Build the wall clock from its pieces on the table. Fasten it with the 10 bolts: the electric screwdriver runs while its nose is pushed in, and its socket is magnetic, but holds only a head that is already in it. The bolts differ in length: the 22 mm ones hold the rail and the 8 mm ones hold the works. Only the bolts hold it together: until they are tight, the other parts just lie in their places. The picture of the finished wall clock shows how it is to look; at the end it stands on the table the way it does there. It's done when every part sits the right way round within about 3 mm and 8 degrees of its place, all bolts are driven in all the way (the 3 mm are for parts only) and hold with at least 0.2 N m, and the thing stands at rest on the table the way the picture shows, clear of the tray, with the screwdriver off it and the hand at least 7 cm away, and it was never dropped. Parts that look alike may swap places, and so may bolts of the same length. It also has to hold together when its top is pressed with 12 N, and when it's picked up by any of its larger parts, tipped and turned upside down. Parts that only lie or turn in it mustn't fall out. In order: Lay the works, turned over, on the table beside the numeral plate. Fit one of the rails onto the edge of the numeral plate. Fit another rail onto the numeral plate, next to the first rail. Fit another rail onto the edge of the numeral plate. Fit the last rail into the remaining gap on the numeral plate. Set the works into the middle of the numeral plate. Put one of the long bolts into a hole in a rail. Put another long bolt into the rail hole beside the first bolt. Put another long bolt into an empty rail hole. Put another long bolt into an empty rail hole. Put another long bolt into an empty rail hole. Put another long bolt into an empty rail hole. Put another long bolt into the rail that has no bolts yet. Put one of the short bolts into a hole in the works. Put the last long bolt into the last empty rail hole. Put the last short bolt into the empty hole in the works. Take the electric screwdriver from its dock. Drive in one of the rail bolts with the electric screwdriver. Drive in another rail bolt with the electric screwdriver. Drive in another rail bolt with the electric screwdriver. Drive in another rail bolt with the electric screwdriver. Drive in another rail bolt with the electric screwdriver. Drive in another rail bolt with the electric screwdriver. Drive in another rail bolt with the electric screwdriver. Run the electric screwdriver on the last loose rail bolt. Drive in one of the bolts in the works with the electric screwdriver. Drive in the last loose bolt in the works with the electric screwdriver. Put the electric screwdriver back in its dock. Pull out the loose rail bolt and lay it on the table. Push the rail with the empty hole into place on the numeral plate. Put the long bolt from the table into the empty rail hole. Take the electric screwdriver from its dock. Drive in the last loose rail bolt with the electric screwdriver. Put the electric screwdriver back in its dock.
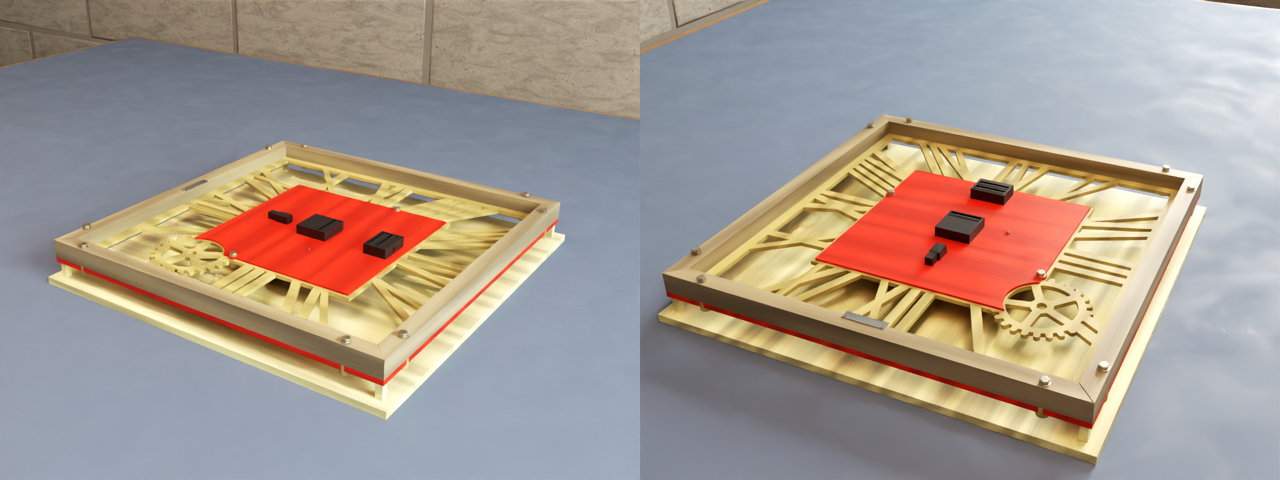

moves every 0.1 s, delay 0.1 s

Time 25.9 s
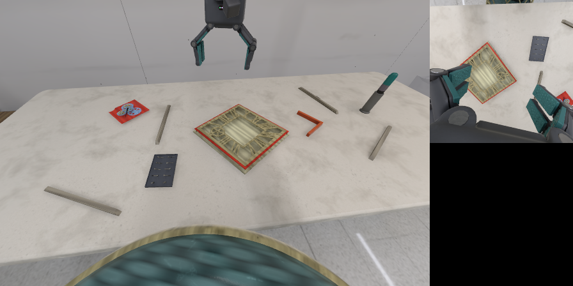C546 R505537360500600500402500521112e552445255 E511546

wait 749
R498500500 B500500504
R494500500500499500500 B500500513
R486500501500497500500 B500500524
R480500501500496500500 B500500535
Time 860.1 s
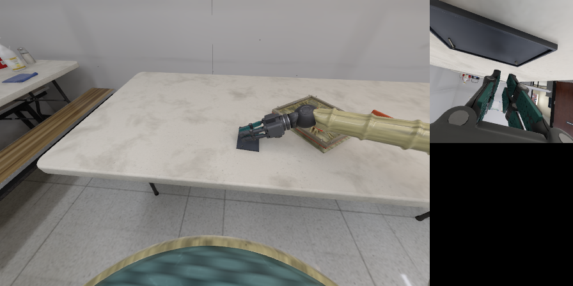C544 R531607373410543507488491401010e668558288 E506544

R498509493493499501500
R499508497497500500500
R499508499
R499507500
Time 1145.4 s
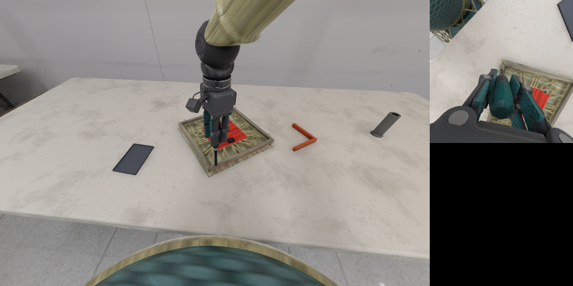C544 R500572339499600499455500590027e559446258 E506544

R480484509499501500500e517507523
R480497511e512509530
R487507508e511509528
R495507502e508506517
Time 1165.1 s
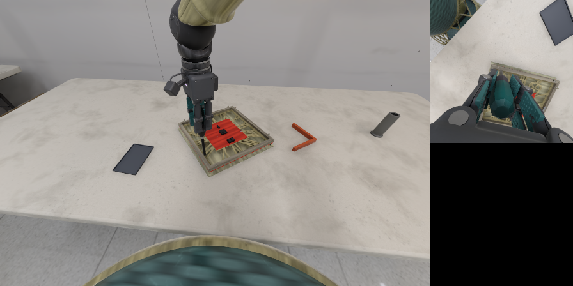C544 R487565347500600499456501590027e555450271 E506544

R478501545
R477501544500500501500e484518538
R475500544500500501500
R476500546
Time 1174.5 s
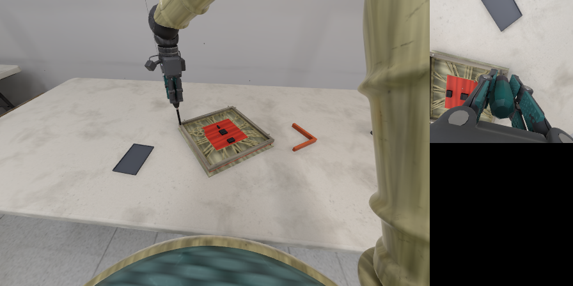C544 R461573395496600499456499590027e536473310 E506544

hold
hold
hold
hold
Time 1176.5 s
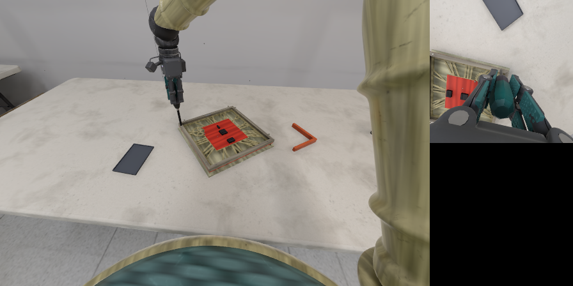C544 R461573395496600499456500590027e536473310 E506544

hold
hold
hold
hold
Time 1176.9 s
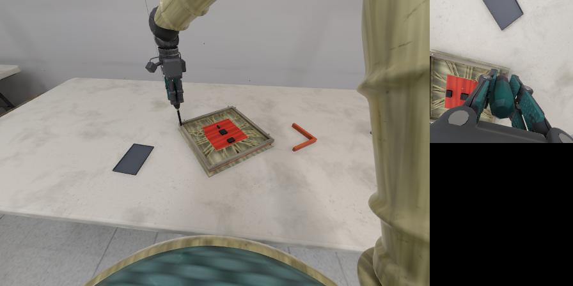C544 R461574395496600499456500590027e536473310 E506544

R500505499
hold
hold
hold
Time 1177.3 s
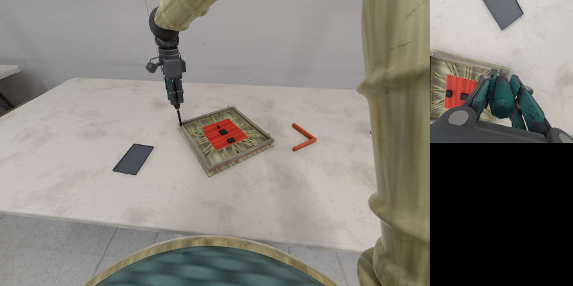C544 R461574395496600499456500590027e536473310 E506544

hold
R500505499
hold
hold
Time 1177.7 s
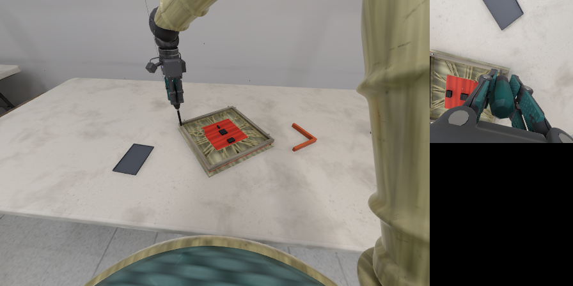C544 R461574395496600499456500590027e536473310 E506544

hold
hold
R500505499
hold
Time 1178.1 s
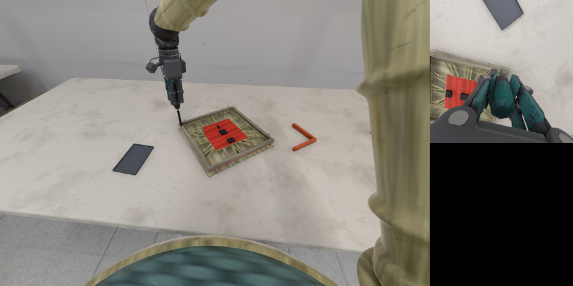C544 R461574395496600499456500590027e536473310 E506544

hold
hold
hold
R500505499
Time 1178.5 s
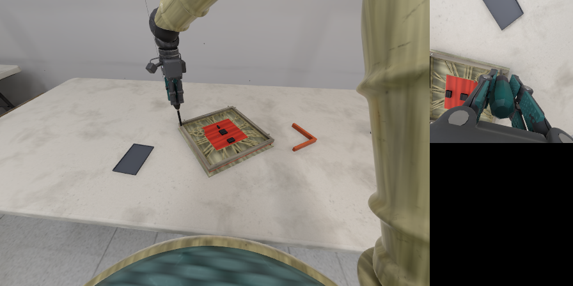C544 R461574395496600499456499590027e536473310 E506544

hold
hold
hold
hold
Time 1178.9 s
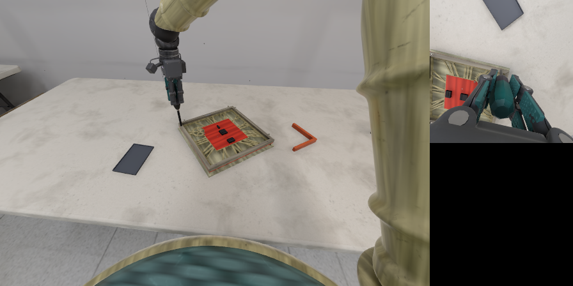C544 R461574395496600499456500590027e536473310 E506544

hold
R500505499
hold
hold
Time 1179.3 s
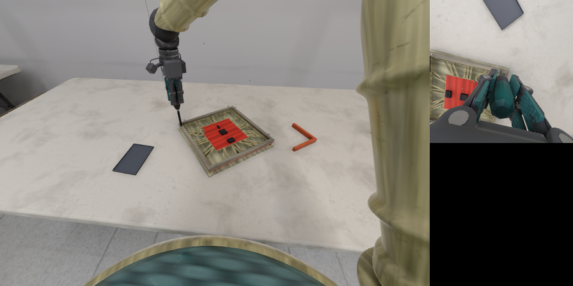C544 R461575395496600499456500590027e536473310 E506544

hold
hold
R500505499
hold
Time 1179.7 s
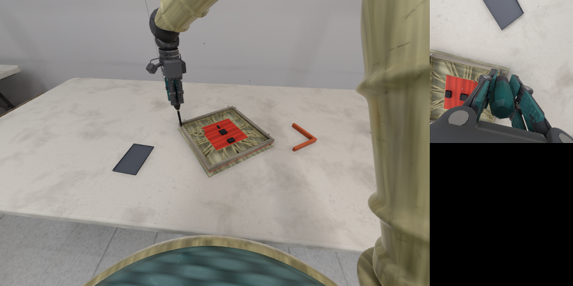C544 R461575395496600499456499590027e536473310 E506544

hold
hold
hold
R500505499
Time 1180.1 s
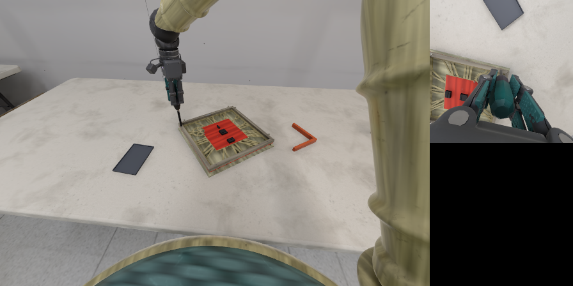C544 R461575395496600499456499590027e536473310 E506544

hold
hold
hold
hold
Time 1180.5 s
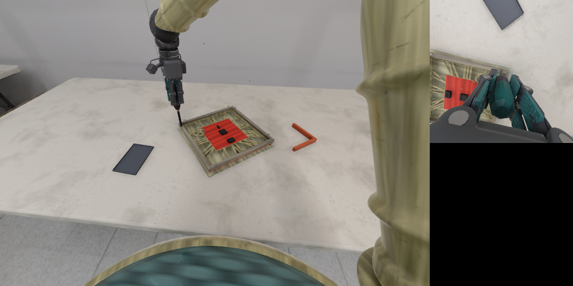C544 R461575395496600499456499590027e536473310 E506544

hold
hold
R500505499
hold
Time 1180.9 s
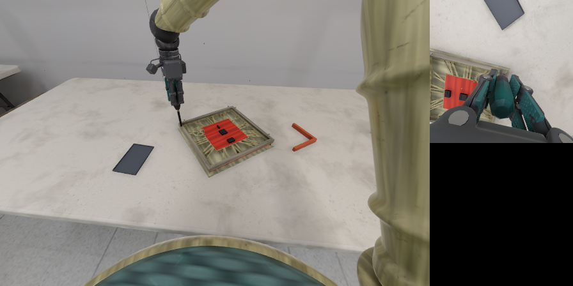C544 R461575395496600499456499590027e536473310 E506544

hold
hold
hold
hold
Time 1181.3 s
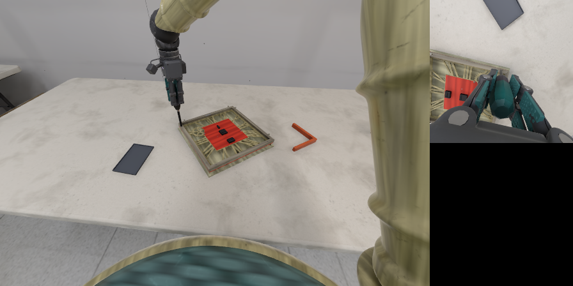C544 R461575395496600499456499590027e536473310 E506544

hold
hold
hold
hold
hold
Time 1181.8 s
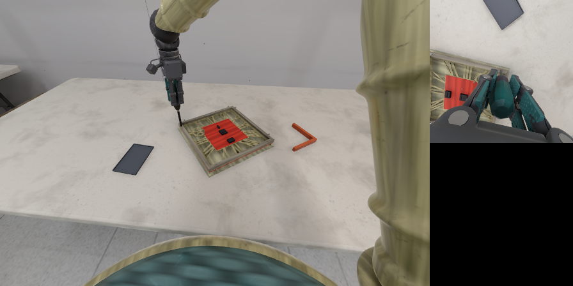C544 R461575395496600499456499590027e536473310 E506544

hold
hold
hold
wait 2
Re464493480
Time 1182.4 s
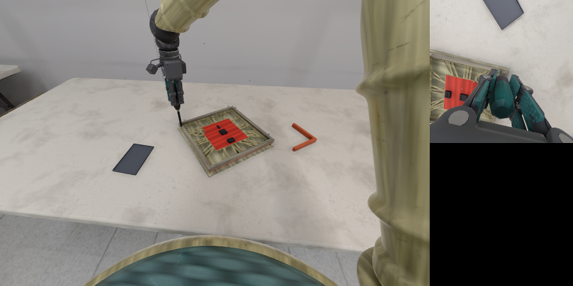C544 R461575395496600499456499590027e536473310 E506544

hold
R498505498500500498500
hold
hold
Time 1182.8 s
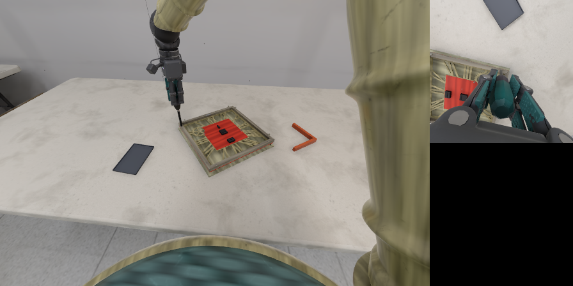C544 R461575395497600499456500590027e527471305 E506544

hold
R499505499
hold
hold
